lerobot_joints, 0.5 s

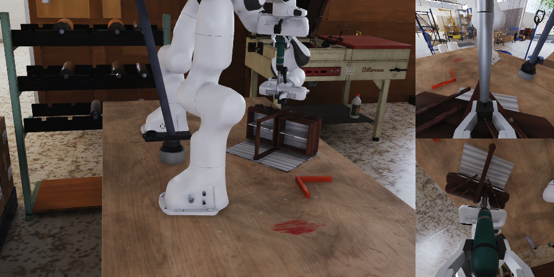R joints 26 3 23 99 -1 78 -8, 448 69 441, 1 0 -100, -83 55 -1, 30. L joints -9 26 23 121 57 92 35, 455 76 223, -64 -76 -14, -76 65 0, 2. Camera -231 -1581 674, 22 91 -34, 98 -22 3
{"right_j1.pos": 25.7, "right_j2.pos": 2.9, "right_j3.pos": 22.9, "right_j4.pos": 99.2, "right_j5.pos": -1.3, "right_j6.pos": 78.1, "right_j7.pos": -7.6, "right_grip.pos": 38, "left_j1.pos": -9.1, "left_j2.pos": 25.8, "left_j3.pos": 22.9, "left_j4.pos": 120.8, "left_j5.pos": 56.6, "left_j6.pos": 92.0, "left_j7.pos": 35.0, "left_grip.pos": 2}

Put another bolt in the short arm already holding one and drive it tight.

{"right_j1.pos": 26.2, "right_j2.pos": 2.9, "right_j3.pos": 22.5, "right_j4.pos": 99.4, "right_j5.pos": -1.4, "right_j6.pos": 77.9, "right_j7.pos": 14.0, "right_grip.pos": 0, "left_j1.pos": -9.1, "left_j2.pos": 25.8, "left_j3.pos": 22.8, "left_j4.pos": 120.8, "left_j5.pos": 56.6, "left_j6.pos": 92.0, "left_j7.pos": 35.0, "left_grip.pos": 0}
